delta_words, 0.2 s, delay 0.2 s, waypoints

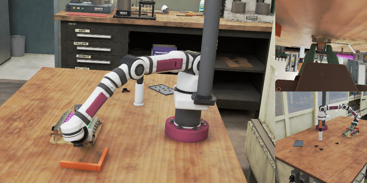R -154 620 1316, 7 50 86, -100 1 8, 25. Camera 652, 1 31 95, 100 -5 0

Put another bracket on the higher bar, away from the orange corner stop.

R up 2 tipaway 0 open 2
